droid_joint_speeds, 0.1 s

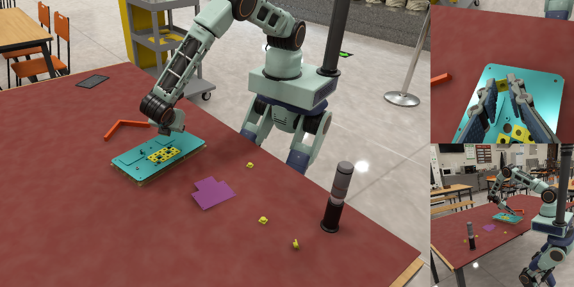R joints -4 58 -14 83 -19 79 -23, 430 -169 78, -61 -42 -67, -48 87 -11, 18. Torso joints 329. Base. Camera 1086 568 671, -63 -54 -56, -65 76 -1

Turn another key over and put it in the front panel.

[0.16, -0.21, 0.07, -0.03, 0.28, -0.25, 0.11, 0.91, 0.000, 0.000, 0.000, 0.00]
